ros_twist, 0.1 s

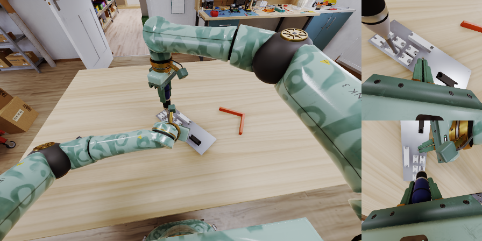R 579 2 181, 1 0 -100, -84 55 -1, 33. L 523 -50 40, 62 -33 -71, -47 -88 0, 2. Base. Camera 179 -9 519, 62 -8 -78, -12 -99 0

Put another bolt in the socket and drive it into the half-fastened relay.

right_twist: {linear: {x: 0.000, y: 0.000, z: 0.000}, angular: {x: 0.00, y: 0.00, z: 0.00}}
right_gripper: {position: 0.023}
left_twist: {linear: {x: -0.001, y: 0.001, z: -0.004}, angular: {x: 0.00, y: 0.00, z: 0.00}}
left_gripper: {position: 0.000}
cmd_vel: {linear: {x: 0.000, y: 0.000}, angular: {z: 0.00}}
